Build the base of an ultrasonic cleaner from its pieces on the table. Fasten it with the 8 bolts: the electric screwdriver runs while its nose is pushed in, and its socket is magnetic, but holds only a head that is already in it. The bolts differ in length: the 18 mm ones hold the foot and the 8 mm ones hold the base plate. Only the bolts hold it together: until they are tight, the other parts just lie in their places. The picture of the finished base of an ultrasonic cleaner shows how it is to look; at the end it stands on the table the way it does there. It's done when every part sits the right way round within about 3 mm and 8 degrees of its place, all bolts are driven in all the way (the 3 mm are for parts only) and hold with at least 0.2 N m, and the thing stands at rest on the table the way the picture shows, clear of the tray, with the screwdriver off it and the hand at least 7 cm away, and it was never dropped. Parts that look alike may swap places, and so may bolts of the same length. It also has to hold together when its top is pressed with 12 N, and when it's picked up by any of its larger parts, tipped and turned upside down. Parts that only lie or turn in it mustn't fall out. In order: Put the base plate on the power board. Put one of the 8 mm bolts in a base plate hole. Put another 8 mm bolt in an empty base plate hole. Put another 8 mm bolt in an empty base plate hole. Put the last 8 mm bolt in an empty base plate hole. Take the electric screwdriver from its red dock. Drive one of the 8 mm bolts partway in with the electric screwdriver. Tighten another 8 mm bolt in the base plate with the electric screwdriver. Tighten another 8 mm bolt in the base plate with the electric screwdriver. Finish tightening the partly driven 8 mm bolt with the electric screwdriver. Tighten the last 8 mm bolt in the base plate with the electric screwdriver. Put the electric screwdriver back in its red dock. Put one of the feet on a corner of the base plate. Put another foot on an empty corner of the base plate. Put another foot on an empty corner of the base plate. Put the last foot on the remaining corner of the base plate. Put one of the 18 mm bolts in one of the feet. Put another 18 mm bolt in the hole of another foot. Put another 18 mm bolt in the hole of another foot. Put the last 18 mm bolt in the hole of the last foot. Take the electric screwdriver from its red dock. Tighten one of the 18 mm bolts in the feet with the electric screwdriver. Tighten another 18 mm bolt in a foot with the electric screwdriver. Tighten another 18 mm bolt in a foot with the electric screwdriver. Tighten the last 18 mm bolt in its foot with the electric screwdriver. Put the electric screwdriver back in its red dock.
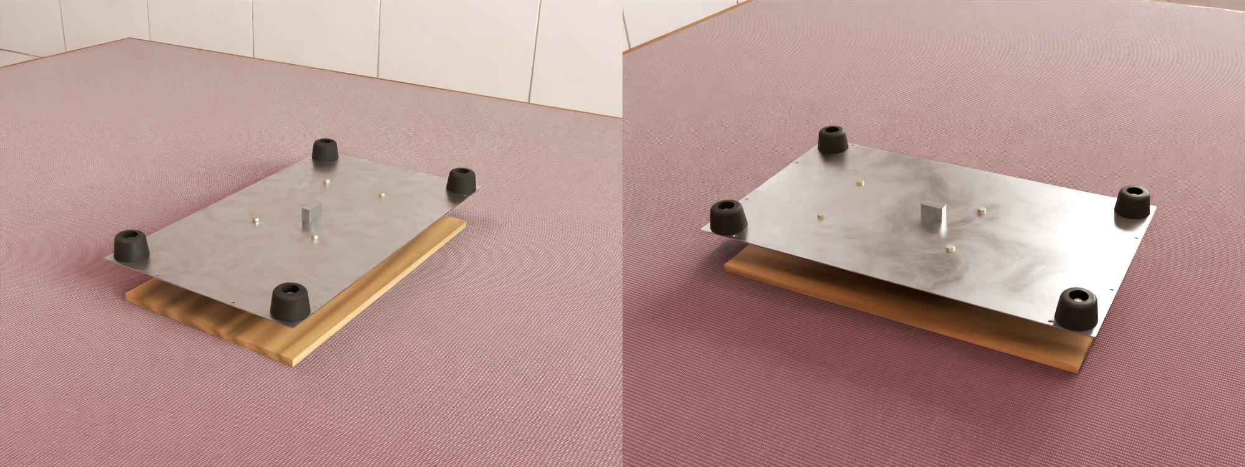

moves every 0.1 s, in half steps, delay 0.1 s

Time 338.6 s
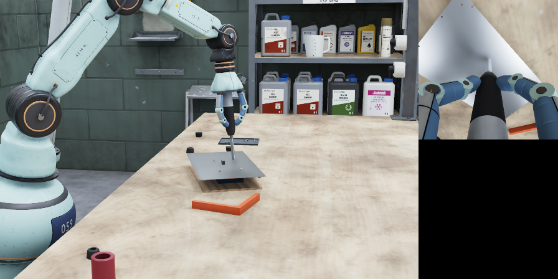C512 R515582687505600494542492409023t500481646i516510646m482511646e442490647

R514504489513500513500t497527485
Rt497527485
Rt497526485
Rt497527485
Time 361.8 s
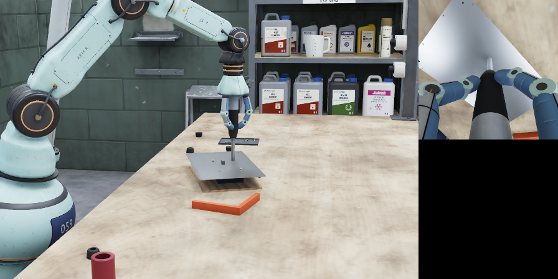C512 R516584686498600499542500409024t500481645i522505646m488514645e445492646

Rt498526485m526471473
Rt498526485i465492479
Rt498526485i465492479
Rt498527484i465492479m527471473
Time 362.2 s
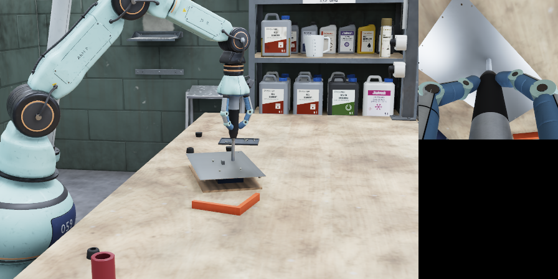C512 R516584686499600500541500409024t500481645i520507646m486512645e445492646

Rt498527484i465492479
Rt498527484
Rt498527485
Rt499526485
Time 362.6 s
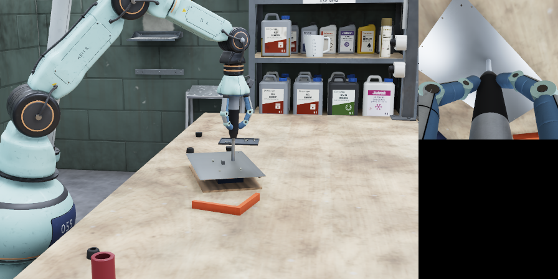C512 R516584686499600500541500409024t500481645i519508646m484512645e445492646

R500510500t499526485i465492479
R498506500t499526485m528471473
R498502500t499527485
R498500500t499526485
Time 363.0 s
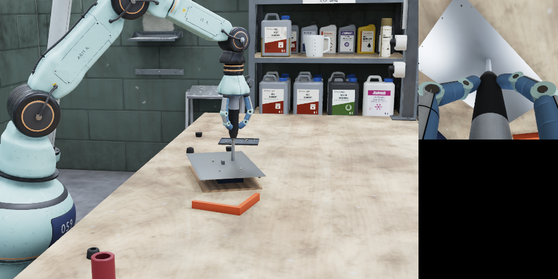C512 R516583686499600500541500409024t500481646i518510646m483510645e445492646

R498500500t499526485
R498500500t499527484i468488479m532474472
R498500500t498526484i471486479m534476472
R498500500t498527484i474483480m536480472
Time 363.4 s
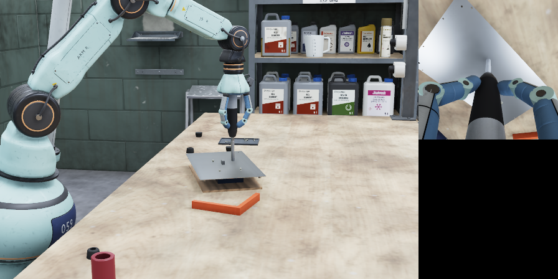C512 R516583686499600500541500409024t500481646i510515645m477505646e445491645

R498498500t498527484i476482480m538481472
R498496500t498527484i476481480m538482472
R498494500t498527484
Rt498527484i476480480m539483472
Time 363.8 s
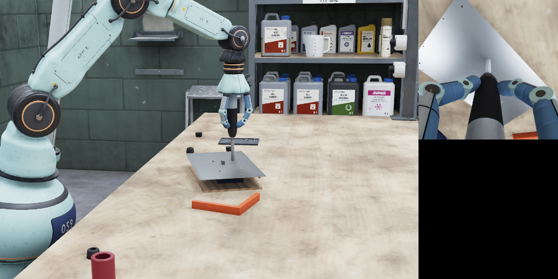C512 R516583686499600500541500409024t500481646i511514645m477505646e445491646

R498494500t497527484i477480480
Rt497527484i477479480m539483472
Rt497527484i477479480m539484472
Rt497527484i477478480
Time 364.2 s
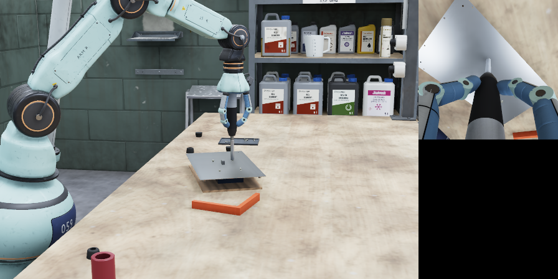C512 R516582686499600500541500409024t500481646i512513645m478506646e445491646

Rt497527484i477478479m540484472
R500498498t497527484i476478479
Rt497527484
Rt497527484m539479467
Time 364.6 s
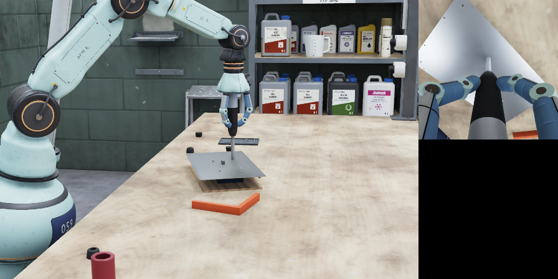C512 R516582686499600500541500409024t500481646i517510645m482511646e445491646

Rt497527484
Rt497527484m537477468
Rt497527484i470483478m535477469
Rt497527484i469484478
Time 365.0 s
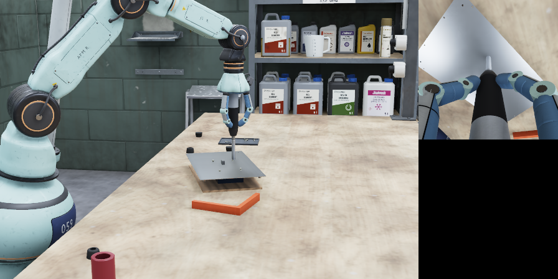C512 R516582686498600500541500409024t500481646i519508646m485512646e445491646

Rt498527484i468485478m534476469
Rt498527484
Rt498527484
Rt498527484i468485478m534476470
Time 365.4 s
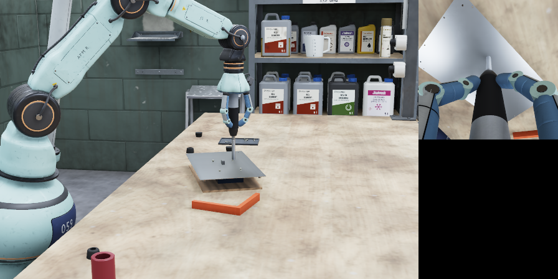C512 R516582686499600500541500409024t500481646i519508646m484512646e445491646

Rt498527484m533476470
Rt498527484i468486478
Rt498527484
Rt498526485i468486478m533476471
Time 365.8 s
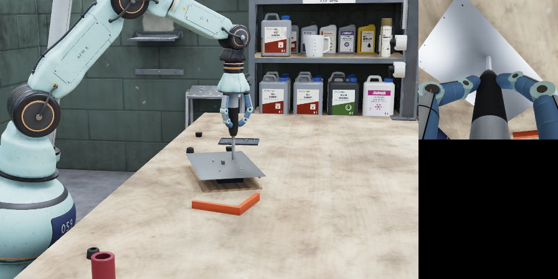C512 R516582686499600500541500409024t500481646i519509646m484511646e445491646

Rt498526485m532476472
Rt498527485i468486478
Rt498527484
Rt498527484
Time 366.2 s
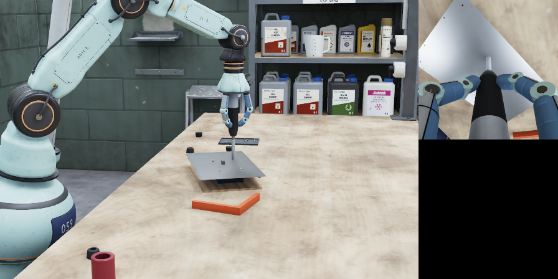C512 R516582686499600500541500409024t500481646i518509646m483511646e445491646

Rt498527484i468485478
Rt498527484
Rt498527484
Rt498527484
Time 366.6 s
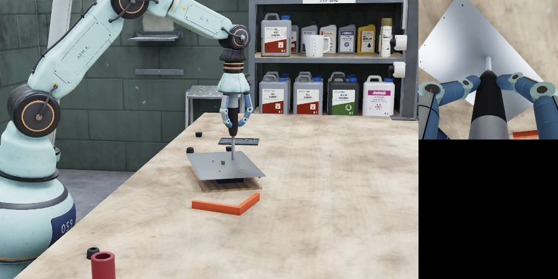C512 R516582686499600500541500409024t500481646i517510646m483511646e445491646

Rt498527484
Rt498527484
Rt498527484
Rt498527484i468485478
Rt498527484
R500496500t498527484
R500490500t498527484
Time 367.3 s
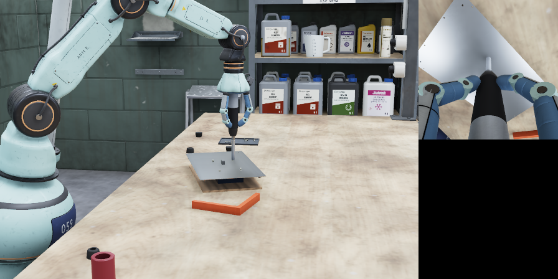C512 R516582686498600500541500409024t500481646i517510645m483511646e445491646

R496480500t498527484
R490470498t498527484
R476464495t498527484
R456464490t498527484
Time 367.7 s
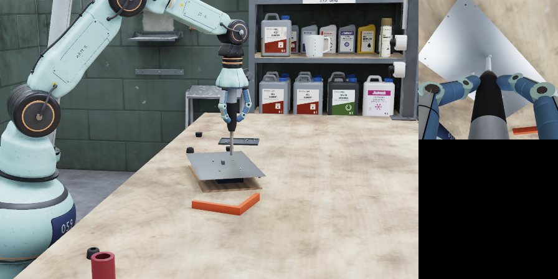C512 R512575685499600500541500409024t500481646i517510645m482510646e441488644

R443474487t498527484
R441490485t498527484
R451502488t498527484
R468506491t498527484
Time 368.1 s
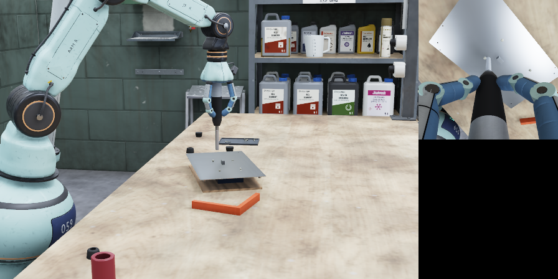C512 R501574682499600500541500409024t500481646i517510645m482510646e432481640

R484504495t498527484
Rt498527484
Rt498527484
Rt498527484
Rt498527484
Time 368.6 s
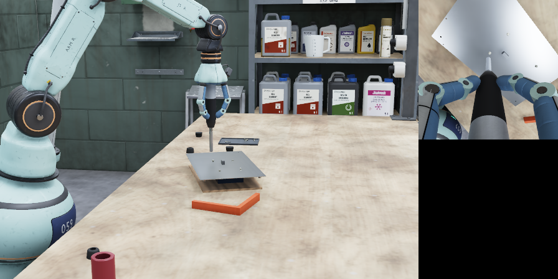C512 R499574682499600500541500409024t500481646i517510645m482510646e431481639

Rt498527485
Rt498527485
Rt498527484
R498498500t498527484
Rt498527484
Rt498527484
Rt498527484
Rt498527484i469484478
Rt498527484
Rt498527484
Rt498527484
Rt498527484
Rt498527484
Rt498527484
Rt498527484
Rt498527484m534478472
Rt498527484
Rt498527484
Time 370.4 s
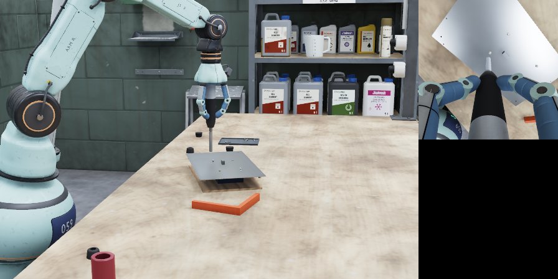C512 R499574682499600500541500409024t500481646i517510645m482510646e431481639

Rt498527484
Rt498527484
Rt498527484
Rt498527484
Rt498527484
Rt498527484
Rt498527484
Rt498527484
Rt498527484
Rt498527484
R500500500t498527484
R502508502t498527484i470484478
R504516502500500502500t498527484
R506522500t498527484
R508522500502500502500t498527484
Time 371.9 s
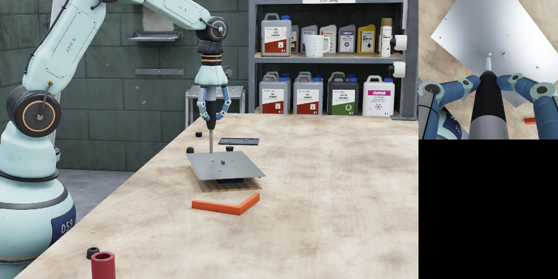C512 R500578682498600500541501409024t500481646i517510645m482510646e433482640

R504516502t498527484
R502510502500500500500t498527484
R500508500t498527484
R500506500t498527484
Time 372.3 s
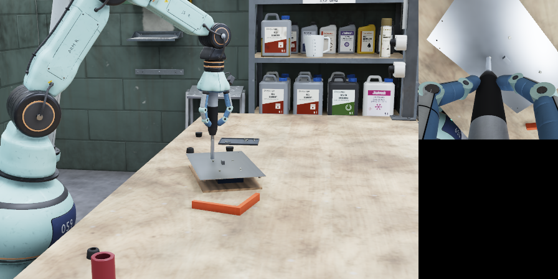C512 R501581682497600500541502409024t500481646i517510645m482510646e435483640

R498506500t498527484
R498508500t498527484
R498508502498500500500t498527484
Rt498527484
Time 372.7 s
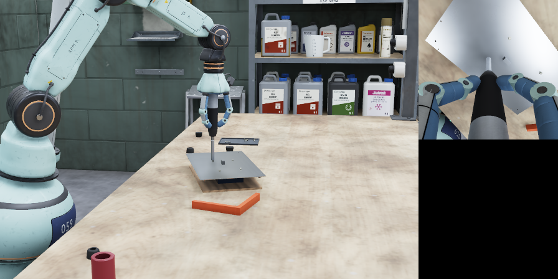C512 R501582682498600500541501409024t500481646i517510645m482510646e435483641

R498506504498500498500t498527484
R496506504498500498500t498527484
Rt498526484
R500504502498500500500t498526484
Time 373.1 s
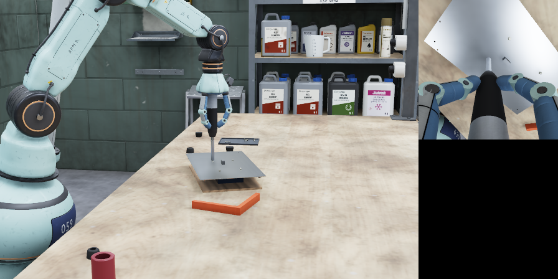C512 R500582683499600499541499409024t500481646i517510645m482511646e434483641

Rt498526484
Rt498527484
Rt498526484
Rt498526484
Rt498526484
Rt498526484
Rt498526485
Rt498526485
Rt498526485
Rt498526484
Rt498526484
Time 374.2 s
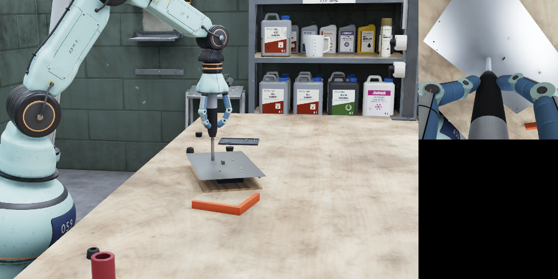C512 R500582683499600498541498409024t500481645i517510645m482511646e434483641

R498504502t498526484
R498508502t498526485
R498510500t498526485
R500512500t498526485
Rt498526485
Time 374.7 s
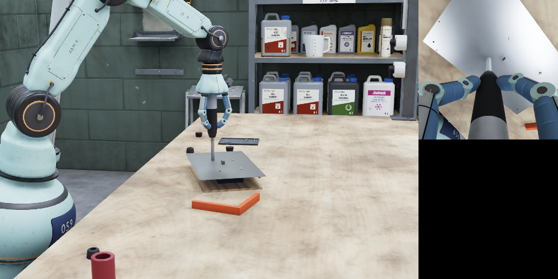C512 R500583683499600498541498409024t500481645i517510645m482511646e435483642

Rt498526485
Rt498526485
Rt498526485
R500508500t498526485
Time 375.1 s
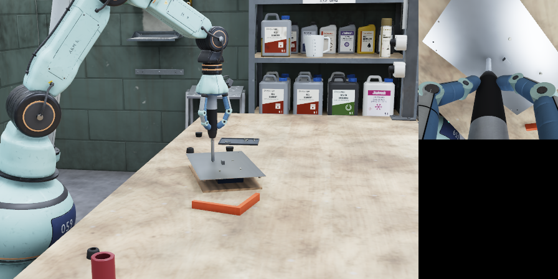C512 R500583683499600498541498409024t500481645i517510645m482511646e435483642

Rt498526485
Rt498526485
R500508500t498526485
Rt498526485
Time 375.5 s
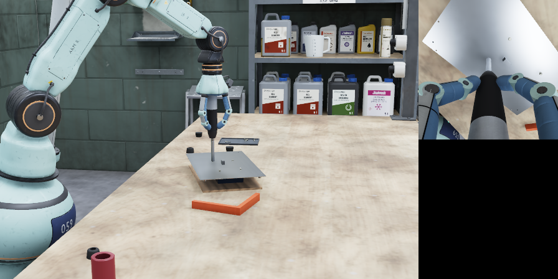C512 R500583683499600498541498409024t500481645i517510645m482511646e435483642

R500510502t498526485
Rt498526485
Rt498526485m534478471
Rt498526485
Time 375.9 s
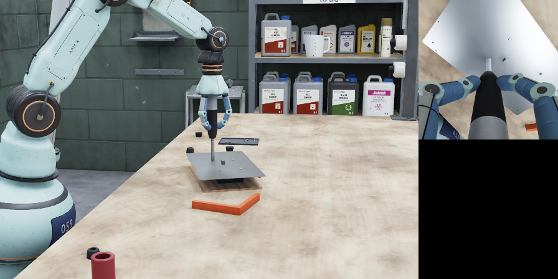C512 R500583683499600498541498409024t500481645i517510645m482511646e435483642

R500508500t498526485i470483479
Rt498526485
R498508500t498526485
Rt498526485
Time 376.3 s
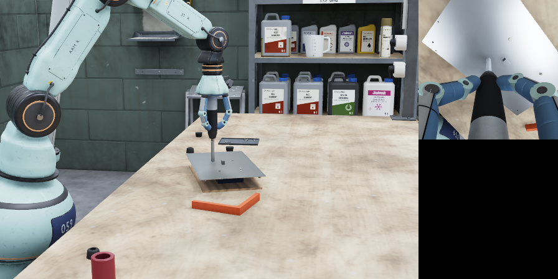C512 R500583683499600498541498409024t500481645i517510645m482511646e435483642

R498510500t498526485
Rt498526485
R500510500t498526485
Rt498526485
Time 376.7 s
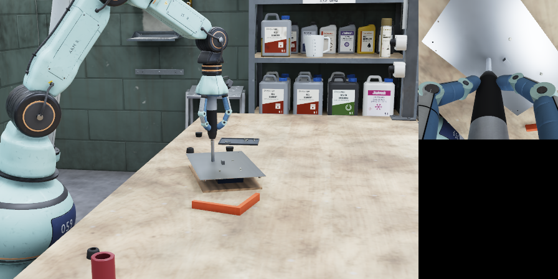C512 R500583683500600498541498409024t500481645i517510645m483511646e435483642

Rt498526485
Rt498526485
Rt498526485
Rt498526485
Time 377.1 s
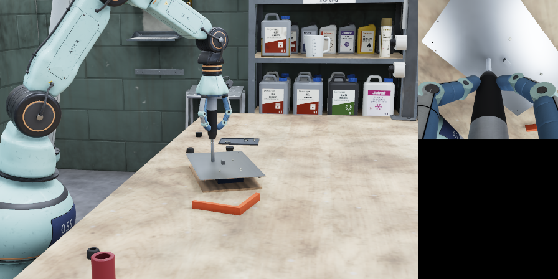C512 R500584683499600498541498409024t500481645i517510645m483511646e435483642

Rt498526485
R498510500t498526485
Rt498526485
Rt498526485i465489478m533472466
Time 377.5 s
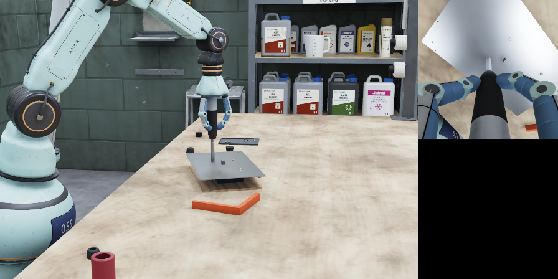C512 R500584683499600498542498409024t500481645i522504645m489515644e435483642

Rt498526485i462493478m530469467
Rt498526485m527471471
Rt498526485i462493477m525472473
Rt499526485i461493477m526472473
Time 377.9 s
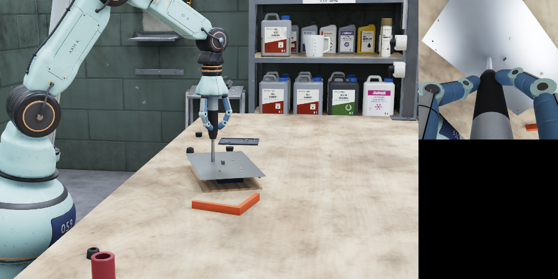C512 R500584683499600498541498409024t500481645i522505646m488513644e435483642

Rt499526485m526471473
R500510500t499526485i462492477
Rt499526485
Rt499526485
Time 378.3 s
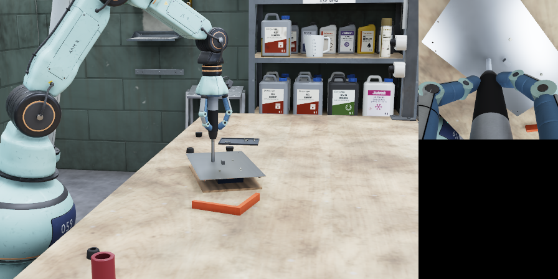C512 R500584683500600498541498409024t500481645i520508646m485511645e435483642

Rt499526485i463491477
R498508500t499526485
R498504500t499526485m529473473
R498500500t499526486
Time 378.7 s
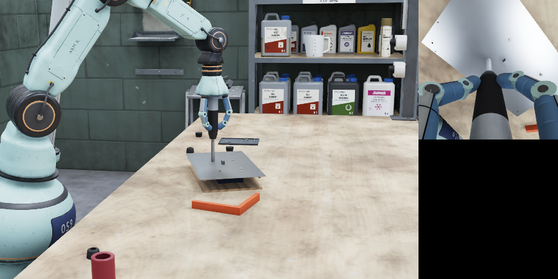C512 R500584683500600498541498409024t500481645i519509646m484511645e435483642

R498500498t499526486
R498500498t499526486i464490477
R498500498t499526485
R498498500t499526485i466488477
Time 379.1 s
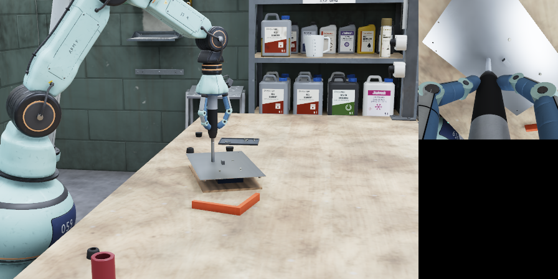C512 R500583683500600498541498409024t500481646i516511645m481508645e434483641

R498498500t499526485m533477472
R500496500t499526485m535478472
R500494500t499526485i472483478m537481472
Rt498526485i475481479m539484472
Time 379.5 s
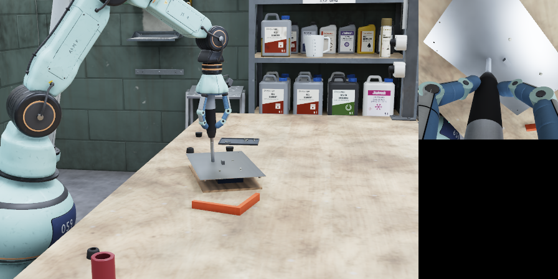C512 R500583684499600498541499409025t500481646i509515644m476503646e434483641

R498492498t498526485i476480479m540485472
Rt498526485i476479479m541486472
Rt498526485i477478479
Rt498526485m542487472
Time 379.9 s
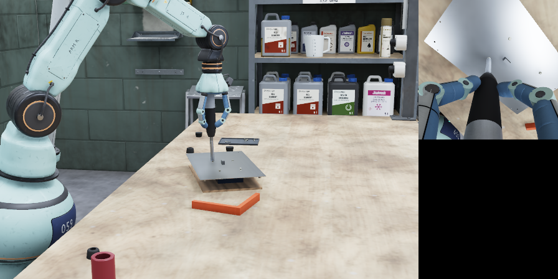C512 R500582683499600498541499409024t500481646i510514644m476504646e434483641

Rt498526484i477477478m542487471
Rt497527484m542487471
Rt497527484i476477478
Rt497526485m540485471
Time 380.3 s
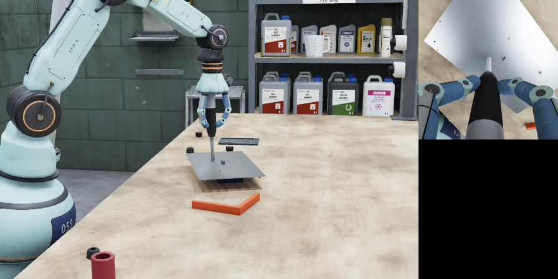C512 R500582683499600498541499409024t500481646i515511645m480509646e434483641

Rt497526485m541481467
Rt497526484m540479465
Rt497526485i467484477m537478466
Rt498526485m534476467
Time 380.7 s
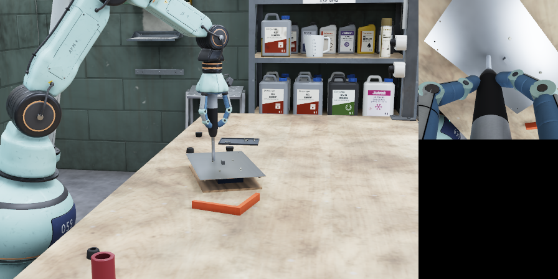C512 R500582683499600498541499409024t500481646i522506646m488513645e434483641

Rt498526485i463488477m532475468
Rt498526485
Rt498526485i463488477m531476470
Rt498526485i463488476m530476471
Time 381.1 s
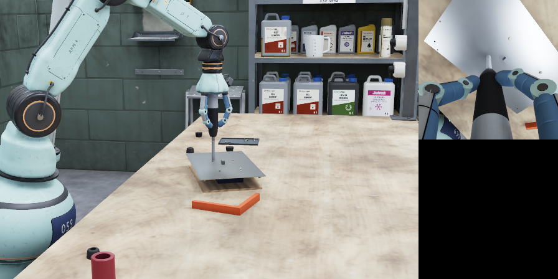C512 R500582683499600498541499409024t500481646i522506646m487512645e434483641

Rt498526485m530476472
Rt498526485i463488476
Rt498526485i463488476
Rt498526485m531477472
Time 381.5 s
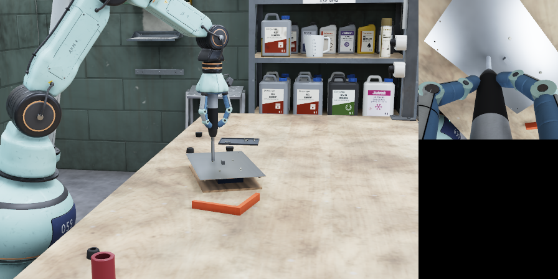C512 R500582683499600498541499409024t500481646i520508646m485511645e434483641

Rt498526485
Rt498526485
Rt498526485
Rt498526485m532478472
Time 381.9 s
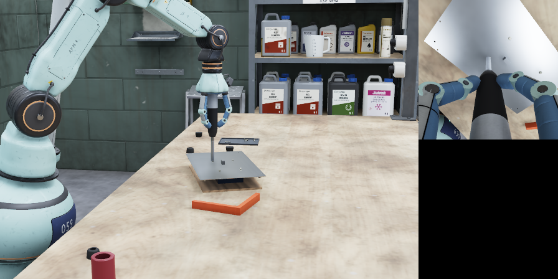C512 R500582683499600498541499409024t500481646i519509646m484510646e434483641

Rt498526485
Rt498526485
Rt498526485
Rt498526485m534478471
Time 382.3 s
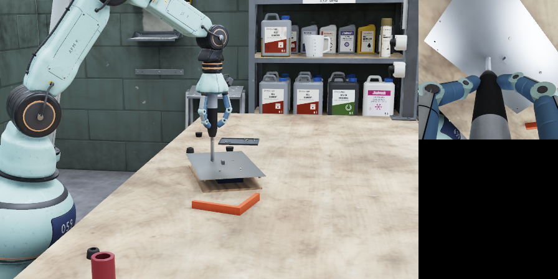C512 R500582683499600498541499409024t500481646i518510646m483509646e434483641

Rt498526485
Rt498526485i465485475m534479472
Rt498526485
Rt498526485
Rt498526485
R500494500t498526485
R500490500t498526485
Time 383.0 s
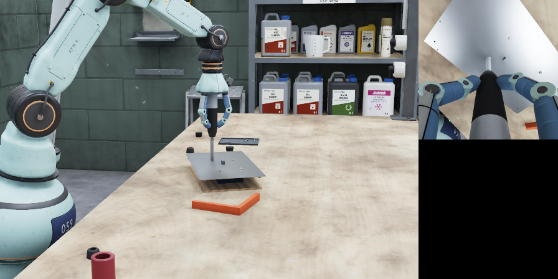C512 R500581683499600498541499409024t500481646i518510646m482509646e434483641

R500478496t498526485
R501466488t498526485
R505462470t498526485m534480472
R506468448t498526485
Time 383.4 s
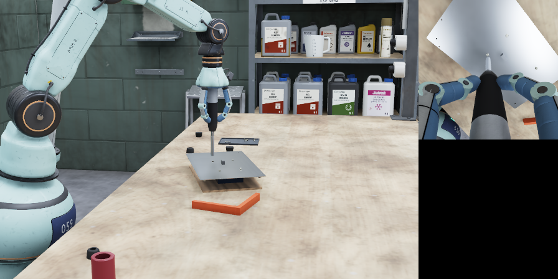C512 R501576680499600498541499409024t500481646i518510646m482509646e432481639

R507478426t498526485
R508492410t498526485
R508502412t498525486
R507506424t498525486
